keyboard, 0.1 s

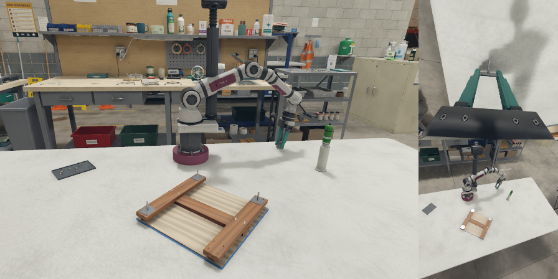R 375 490 1205, -20 98 -5, 26 0 -97, 37. Camera 1278, 1 36 93, 100 -2 0

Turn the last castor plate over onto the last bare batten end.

> a12 r1 s10 q2 x37
